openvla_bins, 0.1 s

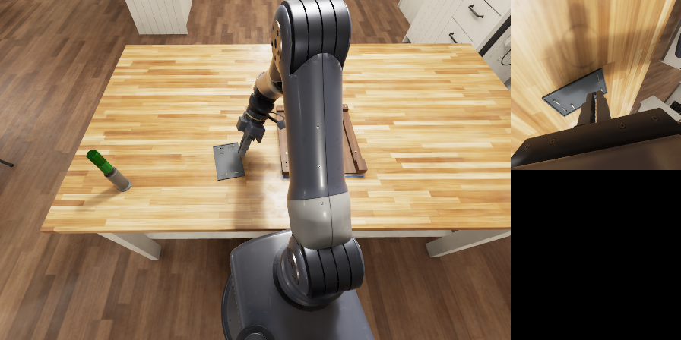R -45 -62 788, -36 77 53, 23 62 -75, 6. Base. Camera 1480, 0 -51 -86

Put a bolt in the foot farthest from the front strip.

142 130 127 133 151 112 0 128 128 128
